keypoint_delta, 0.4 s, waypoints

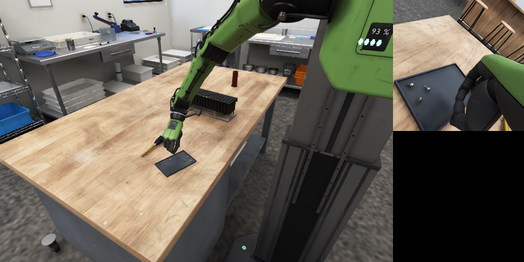R -96 578 735, -4 99 -9, -37 -10 -92, 0, tips 18 38 106, 20 51 107, 7 45 64, -10 42 57. Base. Camera 606, 0 54 84, 100 0 0

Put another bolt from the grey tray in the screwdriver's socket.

R498498500502500500502501500t500503498i500497498m500500501r500499501 B500500500
